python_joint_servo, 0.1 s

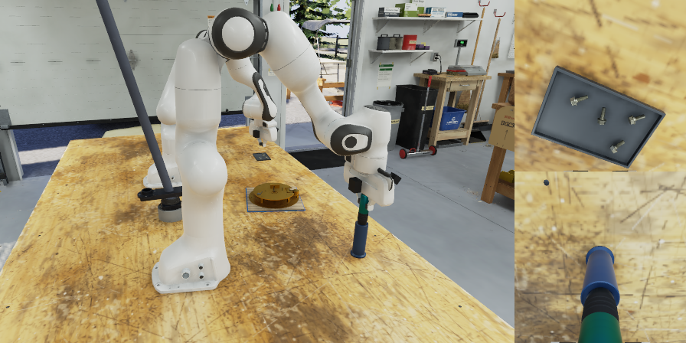R joints 1 2 -10 142 0 36 -8, 531 -432 179, 0 0 -100, -1 -100 0, 30. L joints 12 24 -29 133 26 27 -18, 543 532 78, 0 0 -100, 34 -94 0, 14. Camera -75 -1236 654, 29 88 -37, 95 -32 0
right.servo_j([0.018, 0.037, -0.167, 2.472, 0.002, 0.631, -0.148])
right.gripper.move(0.030)
left.servo_j([0.206, 0.426, -0.501, 2.327, 0.453, 0.479, -0.321])
left.gripper.move(0.014)

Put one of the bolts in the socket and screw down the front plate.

right.servo_j([0.018, 0.037, -0.166, 2.472, 0.012, 0.633, -0.155])
right.gripper.move(0.001)
left.servo_j([0.203, 0.429, -0.498, 2.325, 0.454, 0.477, -0.326])
